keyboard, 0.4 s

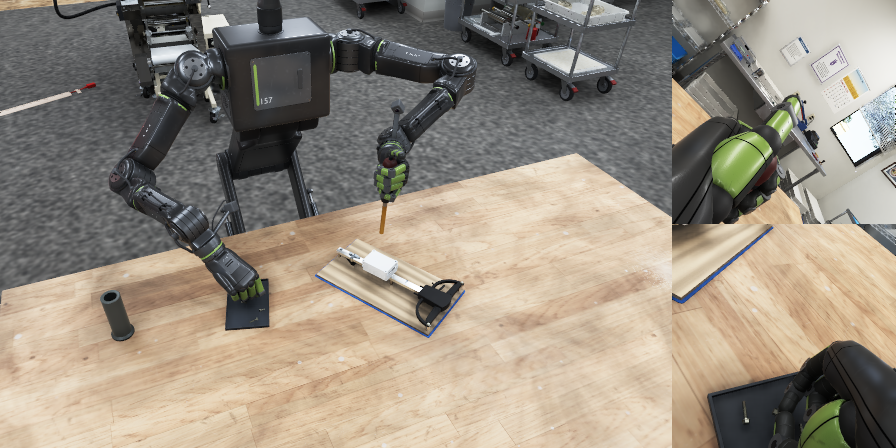R -191 894 870, 12 98 16, 79 0 -61, 0, tips 18 41 105, 19 53 107, 7 45 63, -10 43 56, -22 42 51. L 72 598 921, -74 -11 -66, -67 4 74, 0, tips 67 -95 80, 21 -44 81, 5 -38 75, -11 -37 74, -30 -50 79. Base. Camera 907, 0 62 79, 100 -1 0

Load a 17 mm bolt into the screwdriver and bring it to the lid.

R> a6 r62 s2 e4 j1 L> a25 f12 s27 i1 e1 j14
